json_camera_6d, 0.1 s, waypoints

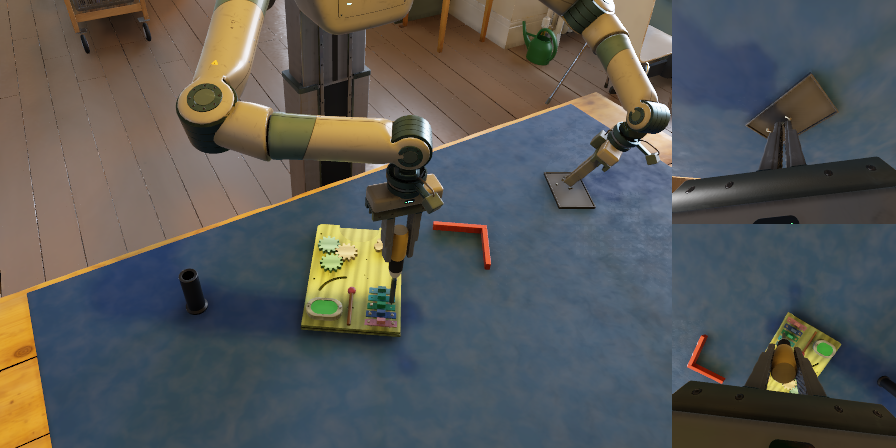R 120 54 1072, 0 72 69, -96 20 -20, 34. L 639 -121 1489, -35 50 80, -54 58 -60, 6. Base. Camera 1736, 0 -72 -69
{"right": {"position": [0.120, 0.054, 1.072], "rotation": [0.283, 0.665, -0.691, -0.959, 0.195, -0.204], "gripper": 0.034}, "left": {"position": [0.639, -0.121, 1.489], "rotation": [0.762, 0.644, -0.066, -0.545, 0.583, -0.603], "gripper": 0.006}, "base": [0.000, 0.000, 0.000]}

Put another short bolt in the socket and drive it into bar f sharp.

{"right": {"position": [0.120, 0.054, 1.071], "rotation": [0.283, 0.668, -0.688, -0.959, 0.197, -0.203], "gripper": 0.000}, "left": {"position": [0.626, -0.099, 1.465], "rotation": [0.832, 0.554, 0.026, -0.401, 0.634, -0.661], "gripper": 0.001}, "base": [0.000, 0.000, -0.001]}
